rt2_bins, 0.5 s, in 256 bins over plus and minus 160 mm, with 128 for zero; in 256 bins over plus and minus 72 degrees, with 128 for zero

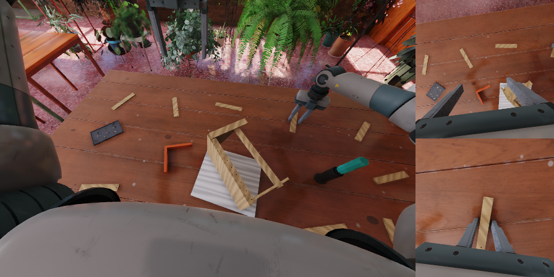R 685 -394 15, 0 0 -100, -26 -97 0, 40. L 599 163 368, 0 0 -100, 0 -100 0, 128. Base. Camera 124 10 611, 52 8 -85, 15 -99 0

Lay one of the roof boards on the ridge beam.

0 128 127 128 128 128 128 243 128 128 128 128 128 128 0 128 128 128
